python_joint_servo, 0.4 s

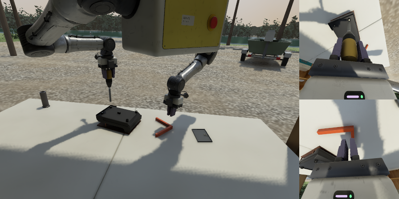R joints 36 49 -113 128 18 -68 1, 147 -186 858, -1 9 -100, -99 -16 -1, 9. L joints 65 23 -87 103 66 -88 -100, 453 40 1036, 0 -1 -100, 0 -100 1, 37. Torso joints 522. Base. Camera -399 413 1287, 72 -57 -40, -61 -79 3
right.servo_j([0.633, 0.857, -1.970, 2.227, 0.308, -1.178, 0.011])
right.gripper.move(0.009)
left.servo_j([1.139, 0.409, -1.521, 1.797, 1.153, -1.536, -1.754])
left.gripper.move(0.037)
torso.move(0.522)
base.move(0.000, 0.000, 0.000)

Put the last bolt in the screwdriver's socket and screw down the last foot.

right.servo_j([0.691, 0.873, -2.187, 2.238, 0.307, -1.142, -0.432])
right.gripper.move(0.010)
left.servo_j([1.138, 0.408, -1.521, 1.796, 1.153, -1.538, -1.754])
left.gripper.move(0.027)
torso.move(0.523)
